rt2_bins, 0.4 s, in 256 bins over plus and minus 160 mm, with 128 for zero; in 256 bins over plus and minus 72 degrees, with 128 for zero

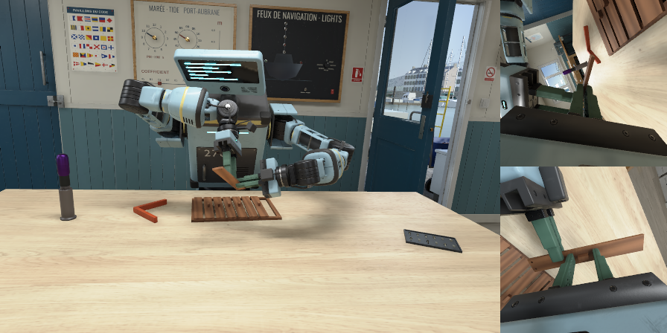R 573 -4 947, 57 4 -82, 77 -38 51, 34. L 551 27 913, -29 -92 -25, 57 5 -82, 4. Base. Camera 1498 -50 1194, -97 11 -23, 10 99 4

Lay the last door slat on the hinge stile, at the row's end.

0 128 128 128 128 128 128 255 128 128 128 128 128 128 255 128 128 128
